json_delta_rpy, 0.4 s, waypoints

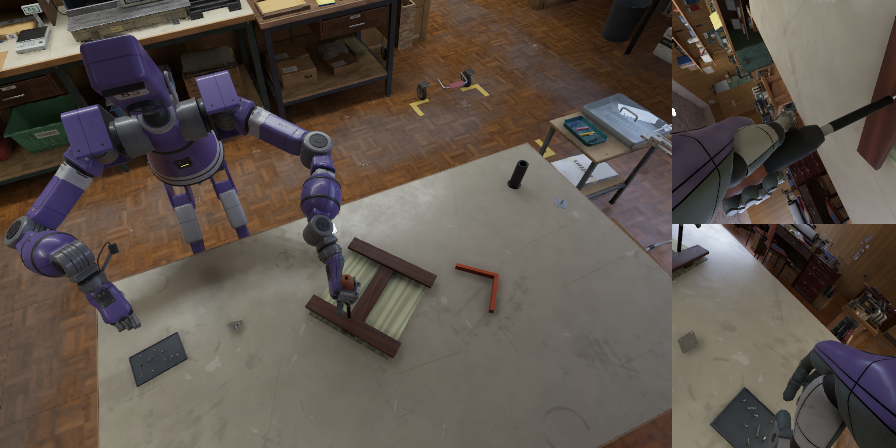R 558 -214 173, -1 -1 -100, 94 34 -1, 5, tips 17 33 107, 18 62 108, 6 44 74, -10 41 66. L 754 369 190, 66 68 -33, -69 72 9, 0, tips 65 -96 78, 22 -31 75, 5 -27 68, -11 -27 64. Base. Camera 1177 169 1119, -58 19 -79, 37 93 -5

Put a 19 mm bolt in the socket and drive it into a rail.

{"right": {"position": {"x": -0.2, "y": -0.1, "z": 0.1}, "thumb": {"thumb_x": 0.0, "thumb_y": 0.1, "thumb_z": 0.0}, "index": {"index_x": 0.0, "index_y": -0.1, "index_z": -0.1}, "middle": {"middle_x": 0.0, "middle_y": -0.3, "middle_z": -0.3}, "ring": {"ring_x": 0.0, "ring_y": 0.0, "ring_z": 0.1}}, "left": {"position": {"x": 0.2, "y": -1.1, "z": -7.0}, "rotation": {"roll": -0.1, "pitch": 0.2, "yaw": 0.0}, "thumb": {"thumb_x": -0.5, "thumb_y": 0.7, "thumb_z": 1.4}, "index": {"index_x": 0.0, "index_y": 0.1, "index_z": -4.7}, "middle": {"middle_x": -0.2, "middle_y": -2.1, "middle_z": -6.1}, "ring": {"ring_x": -0.2, "ring_y": -2.2, "ring_z": -5.0}}, "base": {"forward": 0.1, "left": 0.2, "turn_left": 0.0}}
